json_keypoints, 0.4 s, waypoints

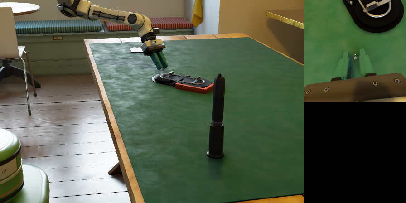R 764 52 21, 32 -58 -75, -87 -49 0, 22. Base. Camera 336 -1912 578, 18 92 -34, 98 -19 0
{"arm": {"points": [725.3, 121.2, 110.9, 782.3, 61.9, 20.9, 745.3, 41.3, 21.1]}, "base": [0.0, 0.0, 0.000]}

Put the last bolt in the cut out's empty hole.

{"arm": {"points": [711.4, 149.1, 71.5, 782.1, 62.9, 22.4, 744.8, 42.7, 22.4]}}
